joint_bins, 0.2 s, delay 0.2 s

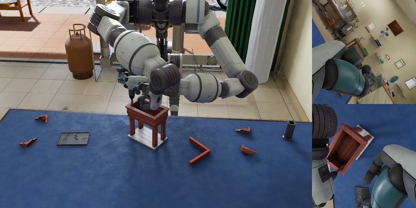R joints 132 5 -118 56 117 -115 -17, 732 -61 1089, -55 -79 -28, 1 33 -94, 2, tips 24 42 133, 27 75 135, 9 54 93. L joints 73 34 -59 113 127 -32 25, 535 -164 1090, -66 -75 2, -75 66 -3, 0, tips 48 -77 127, 30 -52 81, 8 -50 81. Torso joints 436. Base. Camera 1868 103 1803, -83 -6 -55, -7 100 0

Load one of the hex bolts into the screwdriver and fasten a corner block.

128 128 128 128 128 128 128 5 128 128 128 128 128 128 128 128 128 128 128 128 128 128 128 128 0 128 128 128 128 128 128 128 128 128 128 128 128 128
